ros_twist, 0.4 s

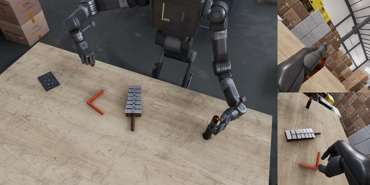R 479 -328 250, 0 1 -100, 49 87 1, 6, tips 15 31 124, 15 62 126, 6 44 74, -10 40 66, -21 39 59. L 517 345 173, 34 -93 13, -92 -36 -16, 0, tips 65 -95 80, 23 -80 105, 5 -84 111, -13 -78 105, -32 -69 91. Base. Camera 1193 268 1083, -58 -25 -77, -40 91 1

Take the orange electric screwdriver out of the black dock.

right_twist: {linear: {x: 0.000, y: 0.000, z: 0.000}, angular: {x: 0.00, y: 0.00, z: 0.00}}
right_gripper: {position: 0.006}
right_thumb: {thumb_x: 0.000, thumb_y: 0.000, thumb_z: 0.000}
right_index: {index_x: 0.000, index_y: 0.000, index_z: 0.000}
right_middle: {middle_x: 0.000, middle_y: 0.000, middle_z: 0.000}
right_ring: {ring_x: 0.000, ring_y: 0.000, ring_z: 0.000}
right_little: {little_x: 0.000, little_y: 0.000, little_z: 0.000}
left_twist: {linear: {x: -0.032, y: -0.024, z: 0.001}, angular: {x: 0.00, y: 0.00, z: 0.00}}
left_gripper: {position: 0.000}
left_thumb: {thumb_x: 0.000, thumb_y: 0.000, thumb_z: 0.000}
left_index: {index_x: 0.000, index_y: 0.000, index_z: 0.000}
left_middle: {middle_x: 0.000, middle_y: 0.000, middle_z: 0.000}
left_ring: {ring_x: 0.000, ring_y: 0.000, ring_z: 0.000}
left_little: {little_x: 0.000, little_y: 0.000, little_z: 0.000}
cmd_vel: {linear: {x: 0.000, y: 0.000}, angular: {z: 0.000}}
